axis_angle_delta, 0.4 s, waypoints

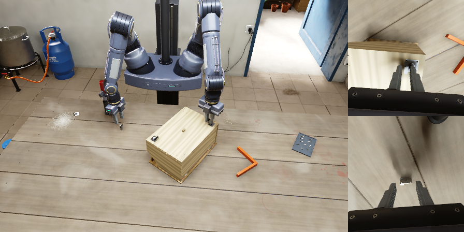R 372 -217 66, 2 6 -100, -94 34 0, 42. L 451 270 176, 0 0 -100, 55 84 0, 16. Base. Camera 1379 173 1033, -74 -6 -67, -9 100 1

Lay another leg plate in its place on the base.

right position: 0.0 0.0 -3.0; rotation: 0.74 -0.25 0.63 0.5
left position: -0.7 -4.0 3.1; rotation: -0.64 -0.26 -0.72 8.4
base: 0.1 0.0 0.0
